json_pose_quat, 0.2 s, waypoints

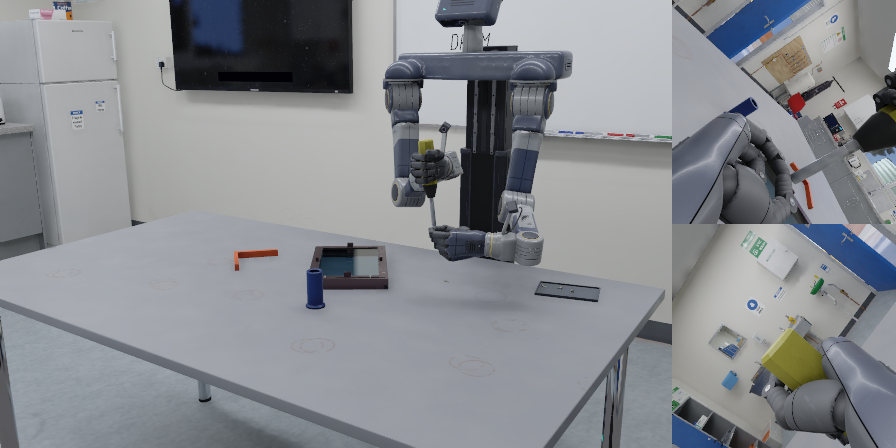R 549 164 340, 64 76 12, 76 -65 7, 0, tips 36 64 103, 20 35 71, 5 34 71, -9 29 68, -21 28 66. L 508 131 162, -23 -97 10, -97 24 3, 0, tips 17 -41 106, 20 -50 107, 6 -45 62, -10 -43 56, -22 -42 51. Base. Camera 1998 937 602, -78 -58 -24, -59 81 -2
{"right": {"position": [0.549, 0.164, 0.340], "rotation": [0.295, -0.590, -0.300, -0.689], "gripper": 0.000, "thumb": [0.036, 0.064, 0.103], "index": [0.020, 0.035, 0.071], "middle": [0.005, 0.034, 0.071], "ring": [-0.009, 0.029, 0.068], "little": [-0.021, 0.028, 0.066]}, "left": {"position": [0.508, 0.131, 0.162], "rotation": [0.590, 0.424, -0.519, 0.449], "gripper": 0.000, "thumb": [0.017, -0.041, 0.106], "index": [0.020, -0.050, 0.107], "middle": [0.006, -0.045, 0.062], "ring": [-0.010, -0.043, 0.056], "little": [-0.022, -0.042, 0.051]}, "base": [0.000, 0.000, 0.000]}

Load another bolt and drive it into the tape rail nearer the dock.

{"right": {"position": [0.550, 0.165, 0.339], "rotation": [0.292, -0.585, -0.301, -0.694], "thumb": [0.034, 0.074, 0.096], "index": [0.022, 0.044, 0.053], "middle": [0.005, 0.045, 0.056], "ring": [-0.011, 0.043, 0.052], "little": [-0.022, 0.041, 0.045]}, "left": {"position": [0.507, 0.131, 0.159], "rotation": [0.591, 0.420, -0.519, 0.453], "thumb": [0.020, -0.057, 0.095], "index": [0.023, -0.037, 0.098], "little": [-0.021, -0.042, 0.052]}, "base": [0.001, 0.000, 0.000]}
